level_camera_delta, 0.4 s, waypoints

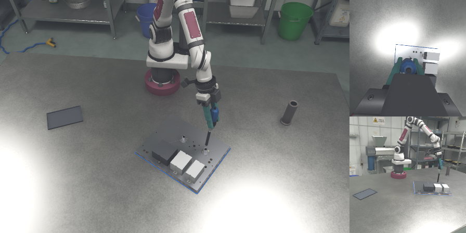R 137 785 657, 23 95 -22, -58 -4 -81, 31. Camera 965, 0 76 65, 100 0 0

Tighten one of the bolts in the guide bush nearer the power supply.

R516502488499500499470
